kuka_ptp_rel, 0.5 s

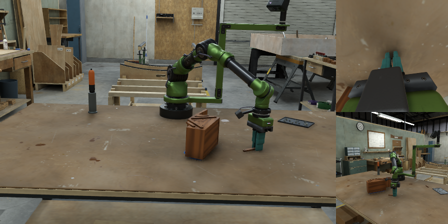R joints -22 58 22 65 -42 72 -88, 459 308 13, 0 -1 -100, 92 39 0, 10. Camera 1688 -30 473, -97 -1 -26, -1 100 3

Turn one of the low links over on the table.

GRIP(25.3)
